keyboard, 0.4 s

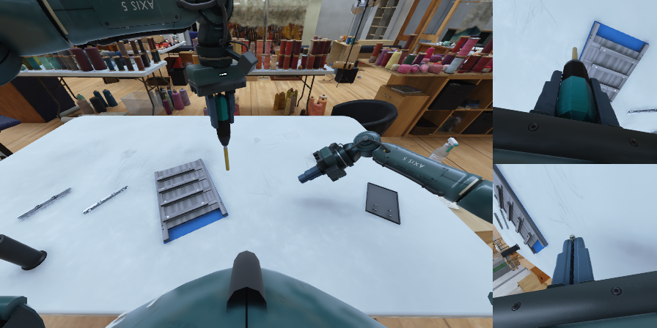R 194 414 385, -73 68 0, 68 73 -4, 2. L -59 190 373, 0 100 0, -82 0 -57, 33. Base. Head 0 42. Camera 491, 0 67 74, 100 0 0

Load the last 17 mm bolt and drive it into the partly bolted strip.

R> a79 r3 s6 i26 q19 j12 x2 L> d16 f17 s4 x33
